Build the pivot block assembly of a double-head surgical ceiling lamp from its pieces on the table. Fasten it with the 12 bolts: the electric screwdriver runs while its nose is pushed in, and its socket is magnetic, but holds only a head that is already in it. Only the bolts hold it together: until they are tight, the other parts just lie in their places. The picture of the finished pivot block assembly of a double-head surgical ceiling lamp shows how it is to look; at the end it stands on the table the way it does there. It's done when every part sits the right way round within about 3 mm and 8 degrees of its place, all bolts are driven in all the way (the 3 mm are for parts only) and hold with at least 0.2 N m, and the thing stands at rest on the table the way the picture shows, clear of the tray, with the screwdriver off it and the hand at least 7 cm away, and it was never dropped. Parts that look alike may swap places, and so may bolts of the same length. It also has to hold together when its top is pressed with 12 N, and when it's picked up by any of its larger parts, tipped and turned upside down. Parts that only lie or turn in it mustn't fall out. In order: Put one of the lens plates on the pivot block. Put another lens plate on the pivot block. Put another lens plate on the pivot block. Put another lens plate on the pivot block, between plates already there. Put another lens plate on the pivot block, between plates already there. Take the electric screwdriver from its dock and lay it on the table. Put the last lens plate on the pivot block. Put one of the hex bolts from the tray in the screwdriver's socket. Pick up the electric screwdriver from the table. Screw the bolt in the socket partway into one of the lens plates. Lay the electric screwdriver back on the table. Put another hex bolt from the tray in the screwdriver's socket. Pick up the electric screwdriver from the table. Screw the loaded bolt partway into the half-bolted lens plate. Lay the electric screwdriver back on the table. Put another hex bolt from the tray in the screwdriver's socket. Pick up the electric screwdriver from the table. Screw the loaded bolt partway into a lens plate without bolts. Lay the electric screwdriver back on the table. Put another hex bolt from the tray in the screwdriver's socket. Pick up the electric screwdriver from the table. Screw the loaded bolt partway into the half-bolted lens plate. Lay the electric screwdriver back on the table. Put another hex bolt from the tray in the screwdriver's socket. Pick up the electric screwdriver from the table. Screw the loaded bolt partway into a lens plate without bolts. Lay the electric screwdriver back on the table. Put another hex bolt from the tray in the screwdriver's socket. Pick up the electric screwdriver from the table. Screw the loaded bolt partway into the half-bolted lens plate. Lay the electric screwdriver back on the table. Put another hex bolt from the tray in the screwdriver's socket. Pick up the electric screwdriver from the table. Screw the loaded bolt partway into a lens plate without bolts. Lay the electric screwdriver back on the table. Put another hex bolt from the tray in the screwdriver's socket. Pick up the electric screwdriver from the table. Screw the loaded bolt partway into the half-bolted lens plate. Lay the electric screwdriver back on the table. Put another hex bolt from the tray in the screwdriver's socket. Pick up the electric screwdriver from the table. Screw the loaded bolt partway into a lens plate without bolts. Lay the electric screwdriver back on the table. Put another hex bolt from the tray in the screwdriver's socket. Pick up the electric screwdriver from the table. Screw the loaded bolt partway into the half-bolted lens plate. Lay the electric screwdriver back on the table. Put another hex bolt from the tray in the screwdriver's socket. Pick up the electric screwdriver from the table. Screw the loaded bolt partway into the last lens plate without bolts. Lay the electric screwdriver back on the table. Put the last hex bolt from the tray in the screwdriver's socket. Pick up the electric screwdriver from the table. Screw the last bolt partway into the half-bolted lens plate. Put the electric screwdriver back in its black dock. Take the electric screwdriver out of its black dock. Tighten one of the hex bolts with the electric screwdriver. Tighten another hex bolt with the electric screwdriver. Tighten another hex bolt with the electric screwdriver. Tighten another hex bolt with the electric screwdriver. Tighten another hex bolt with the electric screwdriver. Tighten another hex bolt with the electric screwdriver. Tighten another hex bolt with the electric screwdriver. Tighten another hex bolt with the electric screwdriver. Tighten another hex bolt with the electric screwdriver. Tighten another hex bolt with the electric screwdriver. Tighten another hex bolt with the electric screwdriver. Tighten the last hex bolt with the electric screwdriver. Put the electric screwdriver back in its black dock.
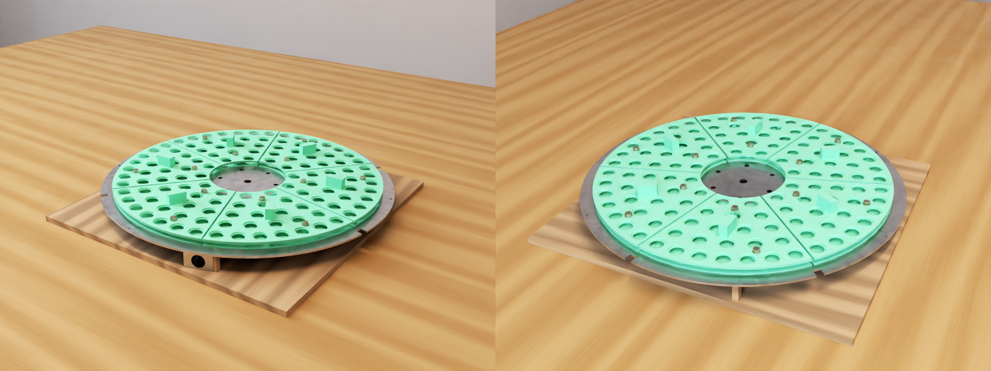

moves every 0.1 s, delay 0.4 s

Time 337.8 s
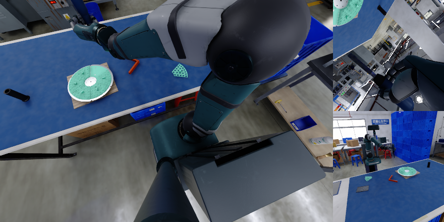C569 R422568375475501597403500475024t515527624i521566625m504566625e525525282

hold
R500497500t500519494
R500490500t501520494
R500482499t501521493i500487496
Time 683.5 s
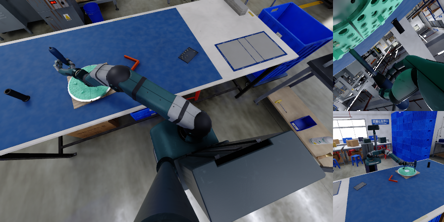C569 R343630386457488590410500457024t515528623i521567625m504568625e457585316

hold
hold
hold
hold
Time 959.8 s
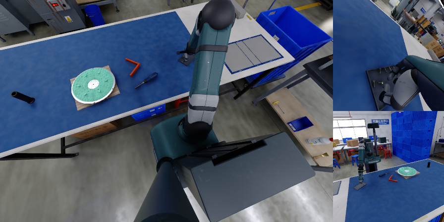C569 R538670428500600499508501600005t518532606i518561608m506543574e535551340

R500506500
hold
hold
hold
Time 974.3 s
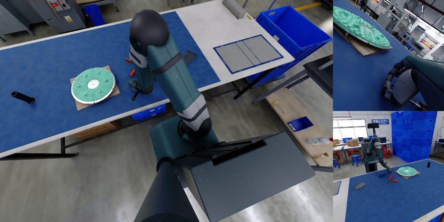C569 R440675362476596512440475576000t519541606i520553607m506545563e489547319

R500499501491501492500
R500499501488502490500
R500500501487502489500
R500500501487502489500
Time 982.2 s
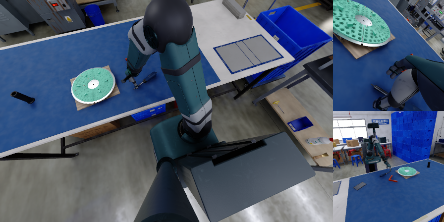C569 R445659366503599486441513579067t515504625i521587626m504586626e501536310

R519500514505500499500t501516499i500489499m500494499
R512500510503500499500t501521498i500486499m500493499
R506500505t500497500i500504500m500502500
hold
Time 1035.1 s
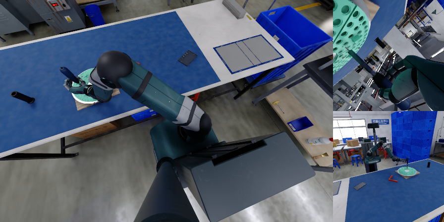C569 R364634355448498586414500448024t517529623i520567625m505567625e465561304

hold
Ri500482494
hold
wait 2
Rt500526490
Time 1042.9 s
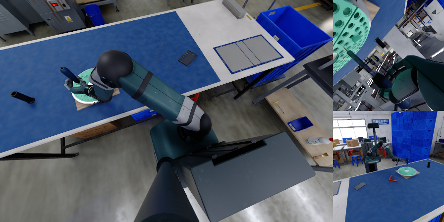C569 R365634354448498586414500448024t516529623i521567625m504568625e466560304

hold
hold
hold
hold
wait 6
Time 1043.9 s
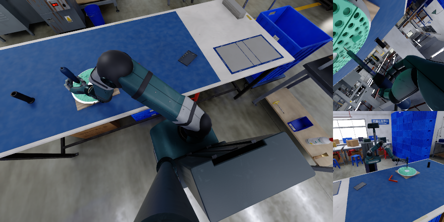C569 R365634354448498586414500448024t516529623i521567625m504568625e466560304

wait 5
Rt502525491
hold
hold
hold
Rt501525491i500483495
hold
hold
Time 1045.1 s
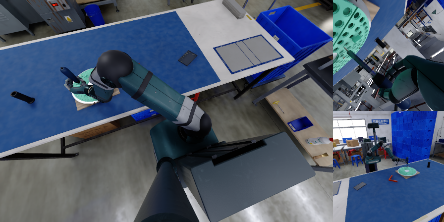C569 R365634354448498586414500448024t516529624i521567625m504568625e466560304

hold
hold
Rt501524491
hold
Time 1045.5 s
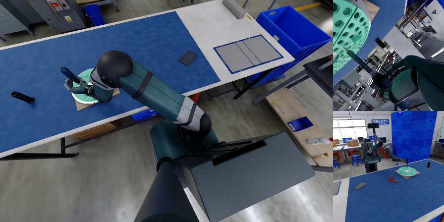C569 R365634354448498586414500448024t516529624i522567625m504568625e466560304

Ri499484495
hold
hold
hold
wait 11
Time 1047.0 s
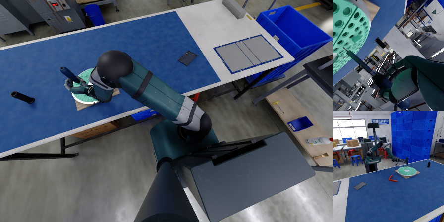C569 R365634354448498586414500448024t516529623i522567625m505568625e466560304

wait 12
Ri498483495
hold
hold
hold
Rt501523492
hold
hold
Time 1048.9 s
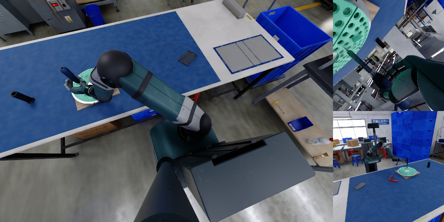C569 R365634354448498586414500448024t516529623i521567625m504568625e466560304

Ri500484495m500492497
hold
hold
hold
hold
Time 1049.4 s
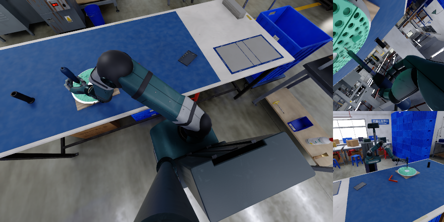C569 R365634354448498586414500448024t516529624i521567625m504568625e466560304

hold
Rt500522492
hold
hold
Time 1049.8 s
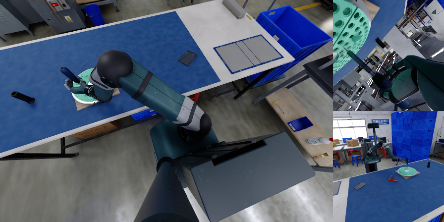C569 R365634354448498586414500448024t516529624i522567625m504568625e466560304

Rt501523492
Rt501524492i499483495m500491497
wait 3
Ri499484495m500492497
Rt501523492
hold
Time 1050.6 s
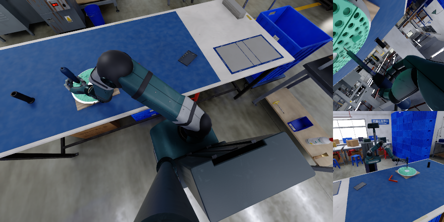C569 R365634354448498586414500448024t516528624i522567625m504568625e466560304

Ri499485495
hold
Rt500523492
hold
Ri499484495
Rt501524492
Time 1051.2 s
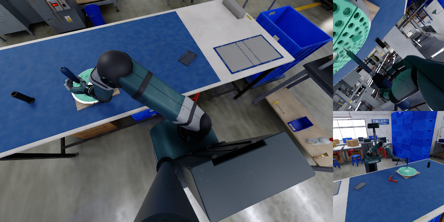C569 R365634354448498586414500448024t516528624i522567625m504567625e466560304

hold
hold
hold
hold
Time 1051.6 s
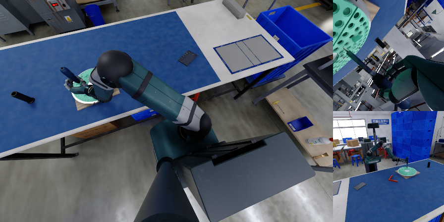C569 R365634354448498586414500448024t516528624i521567625m504567625e466560304

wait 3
R500499499
R499499499
R499499500
R499499500
hold
hold
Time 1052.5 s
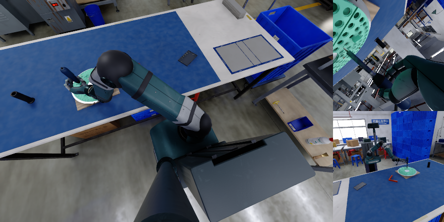C569 R365634354448498586414500448024t516528624i521567625m504567625e466560304

hold
hold
hold
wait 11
Rt500523492
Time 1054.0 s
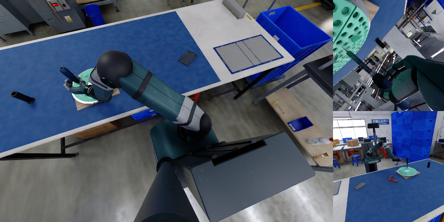C569 R364634354448498586414500448024t516528624i521567625m504567625e466560304

hold
hold
Rt501524492
hold
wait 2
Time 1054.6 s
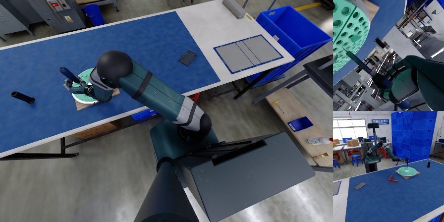C569 R364634354448498586414500448024t516528624i521567625m504567625e466560304

hold
hold
hold
hold
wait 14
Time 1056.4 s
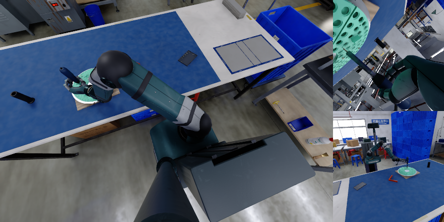C569 R364634354448498586414500448024t516528624i521567625m504567625e466560304

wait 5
R501500499
R501500498
hold
hold
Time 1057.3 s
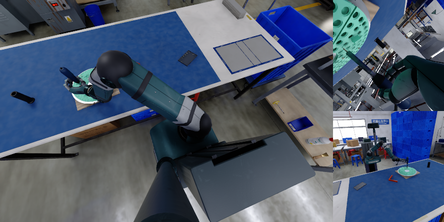C569 R364634354448498586414500448024t516528624i521567625m504567625e466560304

hold
hold
hold
hold
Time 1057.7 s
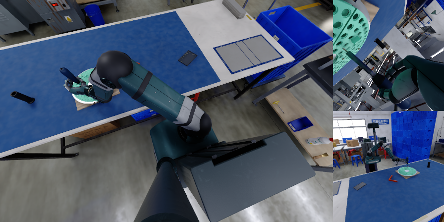C569 R364634354448498585415500448024t516528624i521567625m504567625e466560304

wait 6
R501500500
R501502500
R500504500
hold
hold
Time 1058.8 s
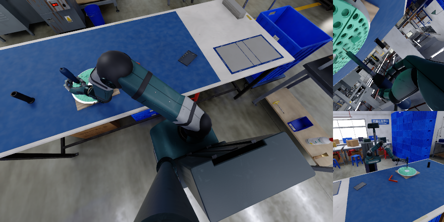C569 R364634354448498585415500448024t516528624i521567625m504567625e466560304

hold
hold
hold
hold
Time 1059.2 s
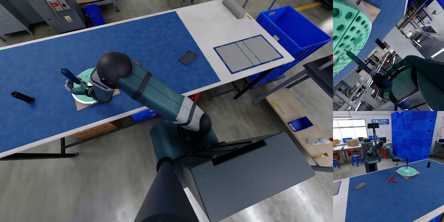C569 R364636354448498585415500448024t516528624i521567625m504567625e465561304

Rm501493498
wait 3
Rm500492497
Rt502523492
hold
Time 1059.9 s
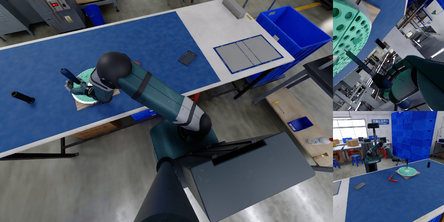C569 R364636354448498585415500448024t516528624i521567625m505568625e465561304

hold
hold
Rt501524492
hold
hold
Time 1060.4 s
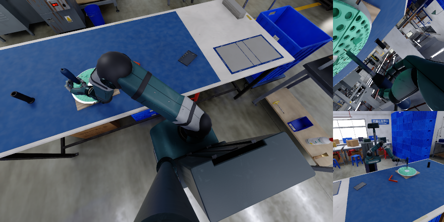C569 R364636354448498585415500448024t516528624i521567625m505568625e465561304

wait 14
R501499501
hold
R500499500
hold
hold
hold
Rt502524492
hold
hold
hold
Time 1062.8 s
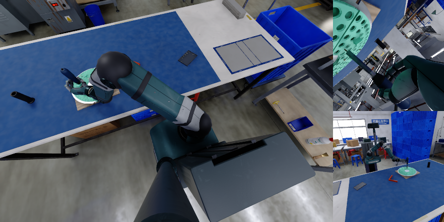C569 R364636354448498585415500448024t516528624i521567625m505568625e465561304

hold
hold
hold
hold
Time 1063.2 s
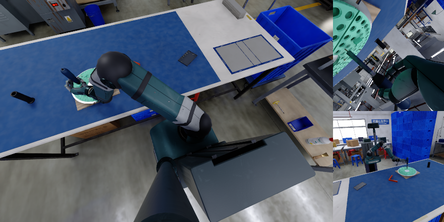C569 R364636354448498585415500448024t516528624i521567625m505567625e465561304

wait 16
R501499500
hold
R501499501
hold
Rt501524492
Rm500493498
hold
hold
hold
Rt501523492
hold
hold
hold
hold
hold
hold
Rt500523492
Ri499485495
hold
hold
Rt501523492
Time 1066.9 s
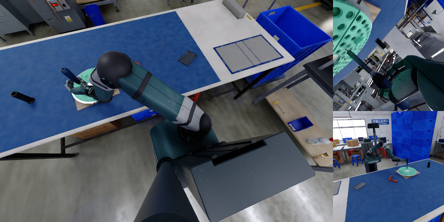C569 R365636354448498586414500448024t516528624i521567625m505567625e465561304

hold
Ri500484495
hold
hold
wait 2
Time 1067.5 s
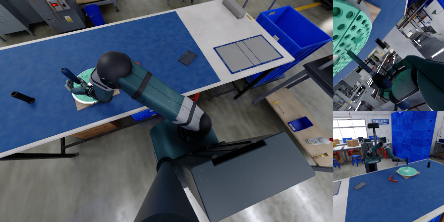C569 R365636354448498586414500448024t516528624i521567625m505568625e465561304

hold
hold
hold
Ri499485495
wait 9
Rt502523492
hold
hold
hold
hold
